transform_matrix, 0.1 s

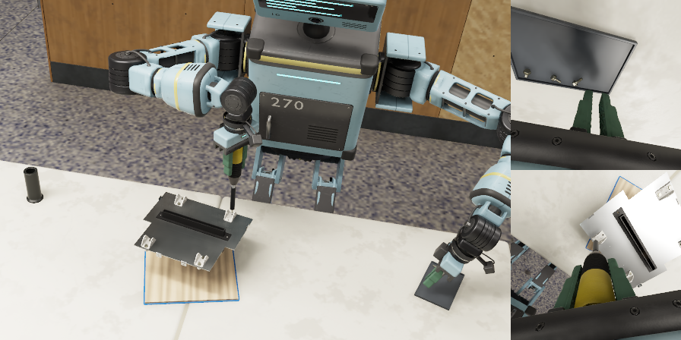R 405 -147 289, 0 0 -100, 82 -58 -1, 35. L 441 396 44, -3 -38 -92, 95 -31 10, 11. Base. Camera 1718 47 1291, -79 -8 -60, -16 98 7
right matrix: 0.577 0.817 -0.005 0.405 0.817 -0.577 0.003 -0.147 -0.001 -0.005 -1.000 0.289; gripper: 0.035
left matrix: 0.322 0.946 -0.028 0.441 0.871 -0.307 -0.384 0.396 -0.372 0.099 -0.923 0.044; gripper: 0.011
base: 0.000 0.000 0.000

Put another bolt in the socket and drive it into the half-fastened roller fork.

right matrix: 0.577 0.817 -0.005 0.405 0.817 -0.577 0.003 -0.147 -0.001 -0.005 -1.000 0.284; gripper: 0.025
left matrix: 0.624 0.781 -0.027 0.440 0.726 -0.592 -0.351 0.397 -0.290 0.199 -0.936 0.043
